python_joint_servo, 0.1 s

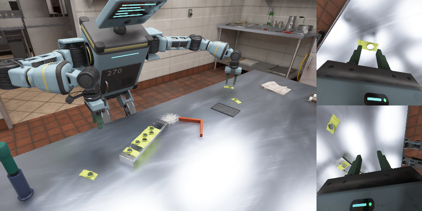R joints 126 63 -95 118 -87 89 -35, 450 -299 132, 0 0 -100, -100 0 0, 46. L joints 111 82 -96 55 98 -77 -84, 399 744 40, 0 0 -100, 83 56 0, 42. Torso joints 358. Base. Camera 1144 -490 601, -70 52 -49, 60 80 0
right.servo_j([2.199, 1.099, -1.650, 2.059, -1.526, 1.556, -0.611])
right.gripper.move(0.046)
left.servo_j([1.941, 1.430, -1.675, 0.958, 1.706, -1.341, -1.468])
left.gripper.move(0.042)
torso.move(0.358)
base.move(0.000, 0.000, 0.000)

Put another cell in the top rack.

left.servo_j([1.937, 1.425, -1.676, 0.950, 1.710, -1.337, -1.472])
left.gripper.move(0.033)
